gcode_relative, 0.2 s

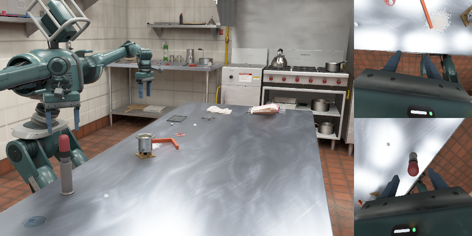R 376 -433 236, 0 0 -100, -71 -71 0, 75. L 358 285 233, -1 0 -100, -17 -99 0, 61. Base. Camera 1100 -1391 553, -31 92 -24, 95 32 1

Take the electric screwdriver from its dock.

T1 G91 G1 X-0.6 Y0.8 Z-4.0 A0.0 B0.0 C0.0 S58.4
